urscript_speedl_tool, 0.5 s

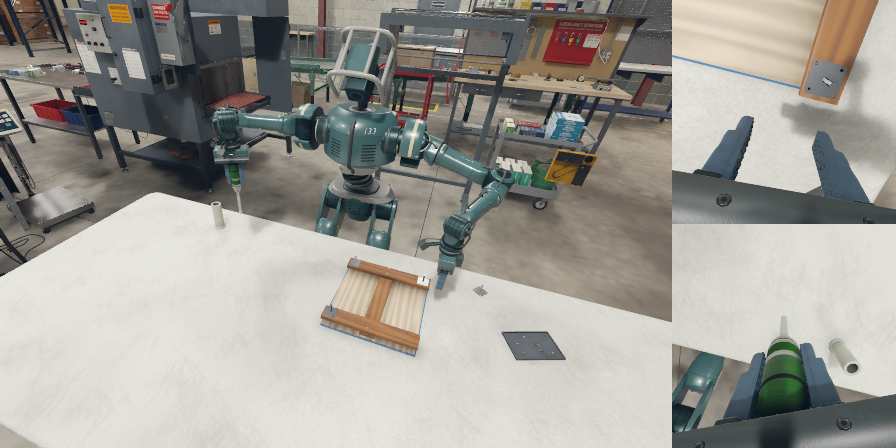R -332 537 1039, 0 100 0, -99 0 -17, 31. L 374 739 781, -1 100 0, 33 0 94, 56. Base. Camera 1595, 2 56 82, 100 -4 0

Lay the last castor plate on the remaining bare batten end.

speedl(in_tool([0.000, 0.000, 0.000, 0.00, 0.00, 0.00]), a=5) # right
rq_move(255) # right
speedl(in_tool([-0.184, 0.120, 0.016, 0.00, -0.01, -0.96]), a=5) # left
rq_move(124) # left
set_base([0.000, 0.000, 0.000])
